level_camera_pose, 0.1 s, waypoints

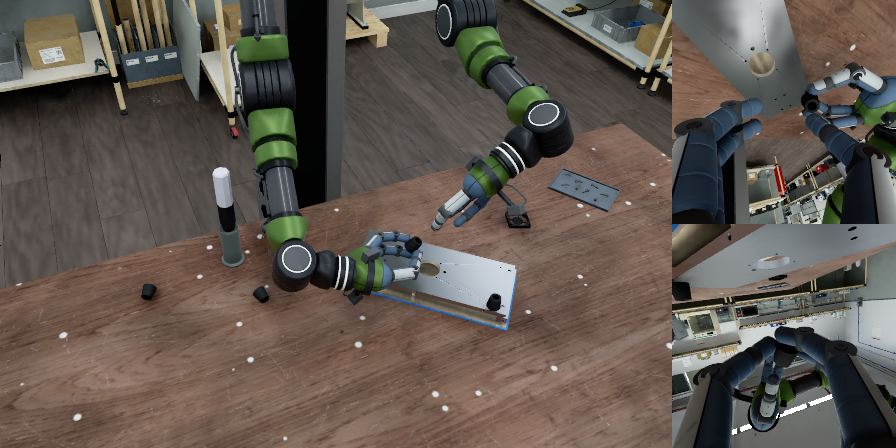R 152 795 790, 74 20 64, -65 -5 76, 8, tips 0 -16 145, 12 0 143, -12 20 146. L 219 738 816, -45 89 6, -67 -30 -68, 43, tips 0 31 146, 12 -29 147, -12 -29 147. Base. Camera 1683, 1 68 73, 100 -2 0
R538699448574520564435495576008t500500500i500500500m500500500 L555685454455589506433470432043t500500500i500500500m500500500 B500500500

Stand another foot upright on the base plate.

R543699451575515565435495576001t500508497m500488496 L550686451453588506433469433043i500499500m500499500
